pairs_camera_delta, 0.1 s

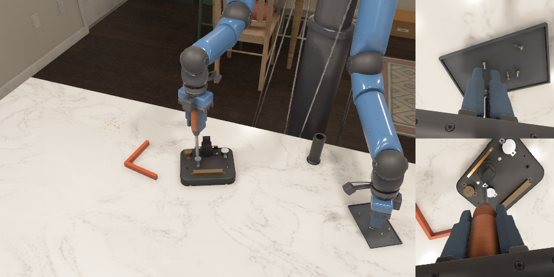R -35 -46 1125, 0 74 67, 83 37 -41, 32. L 482 236 1032, 14 77 63, 36 -63 69, 9. Base. Camera 1674, 0 -74 -68

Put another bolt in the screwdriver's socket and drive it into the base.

R: position x=+0 y=-1 z=-1 rotation rx=-0.2 ry=+0.0 rz=+0.0 grip=-32 | L: position x=+2 y=+5 z=+2 rotation rx=+0.2 ry=+0.5 rz=-0.2 grip=+1 | base forward=+0 left=+0 turn_left=+0.0
